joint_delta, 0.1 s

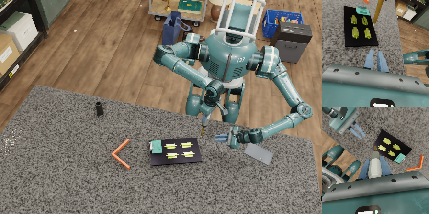R joints 120 21 -104 87 -62 89 2, 460 -60 306, 0 0 -100, 88 -48 0, 27. L joints 62 43 -78 97 -63 50 -56, 439 28 111, -10 -82 -56, -99 4 11, 12. Torso joints 350. Base. Camera 1270 -137 1359, -61 -12 -79, -23 97 3

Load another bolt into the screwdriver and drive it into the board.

R481542484482474502453473 L548541453518494542703499
